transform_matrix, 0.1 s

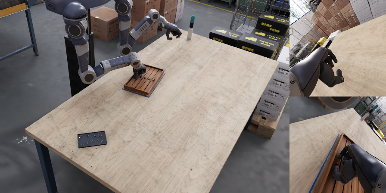R 244 167 16, 0 0 -100, -17 99 0, 13, tips 17 27 106, 17 67 108, 6 43 74, -10 41 66, -21 39 59. L 346 465 221, 18 17 -97, -72 -65 -24, 13, tips 18 -27 106, 17 -67 107, 7 -43 74, -10 -40 66, -21 -39 59. Base. Camera 1098 -1188 1115, -39 68 -62, 84 54 7
right matrix: -0.985 -0.170 0.003 0.244 -0.170 0.985 0.002 0.167 -0.004 0.002 -1.000 0.016; gripper: 0.013; thumb: 0.017 0.027 0.106; index: 0.017 0.067 0.108; middle: 0.006 0.043 0.074; ring: -0.010 0.041 0.066; little: -0.021 0.039 0.059
left matrix: 0.670 -0.720 0.179 0.346 -0.742 -0.649 0.166 0.465 -0.004 -0.244 -0.970 0.221; gripper: 0.013; thumb: 0.018 -0.027 0.106; index: 0.017 -0.067 0.107; middle: 0.007 -0.043 0.074; ring: -0.010 -0.040 0.066; little: -0.021 -0.039 0.059
base: 0.000 0.000 0.000

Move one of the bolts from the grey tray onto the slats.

right matrix: -0.985 -0.170 0.003 0.244 -0.170 0.985 0.002 0.168 -0.004 0.002 -1.000 0.019; thumb: 0.017 0.028 0.107; index: 0.017 0.067 0.107; middle: 0.006 0.043 0.073; ring: -0.010 0.041 0.065
left matrix: 0.670 -0.720 0.179 0.346 -0.742 -0.649 0.167 0.466 -0.004 -0.245 -0.970 0.221; thumb: 0.018 -0.027 0.107; middle: 0.007 -0.043 0.075; ring: -0.010 -0.040 0.065
